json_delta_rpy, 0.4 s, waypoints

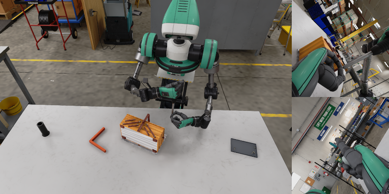R 435 76 397, -78 58 22, 61 78 11, 0, tips 67 95 79, 22 33 71, 5 29 61, -11 28 57, -27 36 68. L 480 37 171, -32 -92 22, -95 33 -4, 0, tips 19 -41 106, 20 -53 107, 6 -45 63, -10 -43 56, -22 -42 51. Base. Camera 1273 101 1053, -70 -19 -69, -26 97 -1

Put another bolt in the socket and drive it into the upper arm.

{"right": {"position": {"x": -1.0, "y": 0.0, "z": 0.7}, "rotation": {"roll": -0.1, "pitch": -0.3, "yaw": 0.0}, "thumb": {"thumb_x": -2.3, "thumb_y": 0.6, "thumb_z": 0.2}, "index": {"index_x": 0.4, "index_y": 0.9, "index_z": -5.3}, "middle": {"middle_x": 0.0, "middle_y": 2.9, "middle_z": -2.4}, "ring": {"ring_x": 0.0, "ring_y": 1.6, "ring_z": -3.2}, "little": {"little_x": 0.3, "little_y": 0.6, "little_z": -4.1}}, "left": {"position": {"x": -0.2, "y": 1.3, "z": 3.3}, "rotation": {"roll": -2.5, "pitch": 0.3, "yaw": 4.5}, "thumb": {"thumb_x": 0.3, "thumb_y": -6.0, "thumb_z": -4.0}, "index": {"index_x": 0.4, "index_y": 4.0, "index_z": -2.4}, "middle": {"middle_x": 0.0, "middle_y": 0.0, "middle_z": -0.1}, "ring": {"ring_x": -0.1, "ring_y": -0.1, "ring_z": -0.4}, "little": {"little_x": 0.3, "little_y": 0.0, "little_z": 0.1}}, "base": {"forward": -0.2, "left": 0.1, "turn_left": 0.0}}
